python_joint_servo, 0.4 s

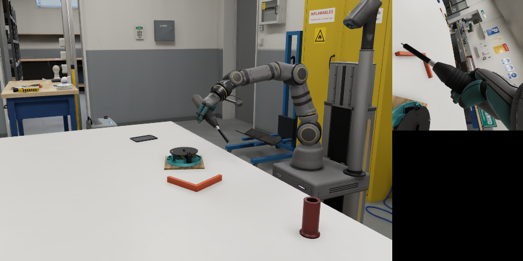R joints 42 11 47 90 15 26 -57, 604 38 180, 49 -17 -86, 72 64 28, 0, tips 13 38 101, 17 43 103, 4 31 101. Torso joints 310. Base. Camera 1120 1202 448, -39 -89 -23, -92 40 -1
arm.servo_j([0.741, 0.197, 0.824, 1.568, 0.263, 0.449, -1.002])
arm.gripper.move(0.000)
arm.move_thumb(0.013, 0.038, 0.101)
arm.move_index(0.017, 0.043, 0.103)
arm.move_middle(0.004, 0.031, 0.101)
torso.move(0.310)
base.move(0.000, 0.000, 0.000)

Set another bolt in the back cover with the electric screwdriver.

arm.servo_j([0.295, 0.254, 0.493, 1.303, -0.604, 0.749, -0.417])
arm.move_thumb(0.019, 0.066, 0.084)
arm.move_index(0.016, 0.018, 0.086)
arm.move_middle(0.004, 0.033, 0.102)
